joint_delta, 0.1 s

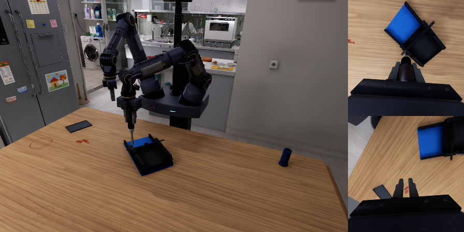R joints -26 16 -27 111 -15 55 54, 400 -234 261, 0 1 -100, 71 71 1, 13. L joints -18 56 17 66 -33 73 42, 551 -18 235, 0 0 -100, 1 100 0, 32. Torso joints 553. Base. Camera 1300 501 723, -83 -32 -46, -37 93 3

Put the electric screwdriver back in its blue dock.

R500501500500500499500500 L514451503531509514485490 B500500500
